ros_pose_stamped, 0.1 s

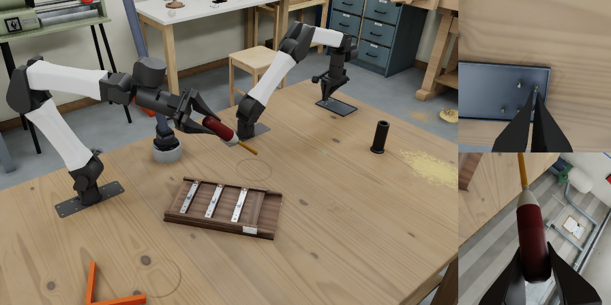R 322 -9 277, 73 63 -28, -35 69 63, 35. L 67 720 23, 0 0 -100, -100 6 0, 6. Camera 1027 -464 782, -67 47 -58, 59 81 -2
right_pose: {position: {x: 0.3222, y: -0.0091, z: 0.2768}, orientation: {x: 0.003, y: 0.800, z: 0.392, w: 0.453}}
right_gripper: {position: 0.0348}
left_pose: {position: {x: 0.0666, y: 0.7198, z: 0.0228}, orientation: {x: -0.685, y: 0.729, z: 0.000, w: 0.001}}
left_gripper: {position: 0.0059}

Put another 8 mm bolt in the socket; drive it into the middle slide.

right_pose: {position: {x: 0.3220, y: -0.0089, z: 0.2769}, orientation: {x: 0.003, y: 0.801, z: 0.393, w: 0.453}}
right_gripper: {position: 0.0299}
left_pose: {position: {x: 0.0664, y: 0.7194, z: 0.0204}, orientation: {x: -0.685, y: 0.729, z: 0.000, w: 0.001}}
